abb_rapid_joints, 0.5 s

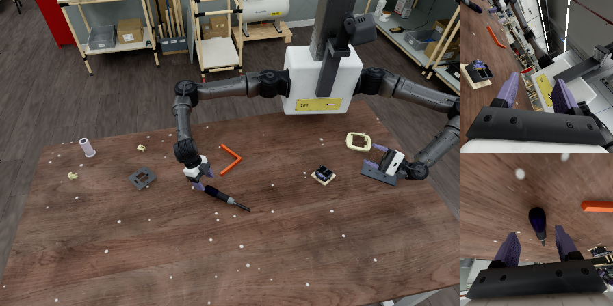R joints 79 86 -80 96 107 -75 -53, 453 -525 843, 18 33 -93, -87 49 1, 62. L joints 97 56 -120 111 22 65 -70, 404 145 928, -36 -91 21, -49 37 79, 61. Torso joints 159. Base. Camera 1165 -409 1824, -66 -1 -75, 1 100 -2
T_ROB_R: MoveAbsJ [78.6,86.2,-80.1,95.8,106.8,-75.2,-53.2], vmax, fine, tool0;
T_ROB_R: g_MoveTo 62.3;
T_ROB_L: MoveAbsJ [97.0,55.8,-120.3,111.2,21.8,65.5,-70.1], vmax, fine, tool0;
T_ROB_L: g_MoveTo 60.7;
Set_torso [158.5];
Set_base [0.0,0.0,0.0];

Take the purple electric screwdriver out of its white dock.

T_ROB_R: MoveAbsJ [74.5,84.2,-82.0,97.0,104.8,-68.5,-51.0], vmax, fine, tool0;
Set_base [-0.1,0.0,0.0];
